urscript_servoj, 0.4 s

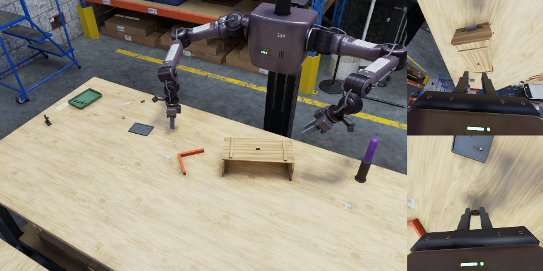R joints 48 67 -60 91 -71 -18 -14, 485 -387 34, 16 1 -99, -85 -50 -14, 21. L joints 113 73 -110 94 -70 42 35, 493 291 262, 7 -64 -76, 100 8 1, 30. Torso joints 706. Base. Camera 1622 500 1189, -64 -40 -65, -49 87 -4
servoj([0.8373, 1.1710, -1.0552, 1.5930, -1.2358, -0.3109, -0.2492]) # right
rq_move(207) # right
servoj([1.9757, 1.2713, -1.9243, 1.6469, -1.2156, 0.7310, 0.6039]) # left
rq_move(185) # left
set_torso([0.706])
set_base([0.000, 0.000, 0.0000])

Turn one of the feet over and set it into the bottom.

servoj([1.0616, 0.9936, -1.2137, 1.0422, -1.4467, 0.1674, -0.3553]) # right
rq_move(254) # right
servoj([1.9802, 1.2720, -1.9226, 1.6474, -1.2209, 0.7326, 0.6043]) # left
set_torso([0.704])
set_base([0.000, 0.000, -0.0001])
